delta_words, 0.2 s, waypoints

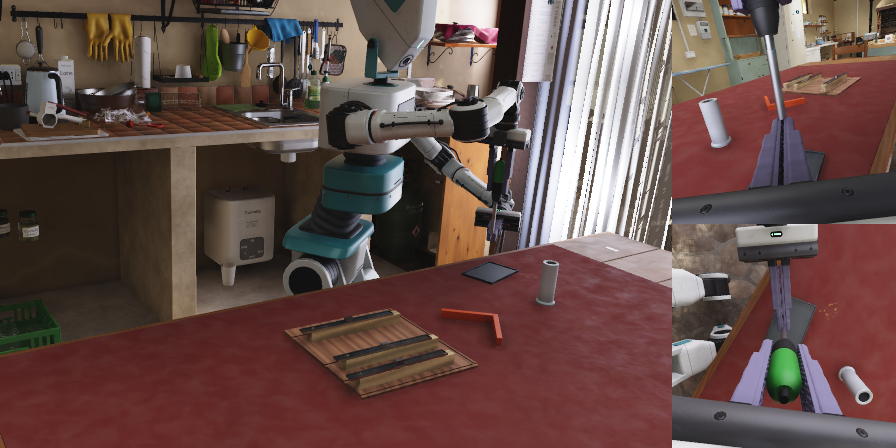R 465 460 1914, 0 100 2, 86 1 -51, 30. L 467 602 1923, -31 8 -95, -95 0 31, 2. Base. Camera 702, 2 29 96, 100 -5 0

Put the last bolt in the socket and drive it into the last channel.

R right 0 tipright 1 close 10 L up 1 tipaway 0 open 18 B500500500
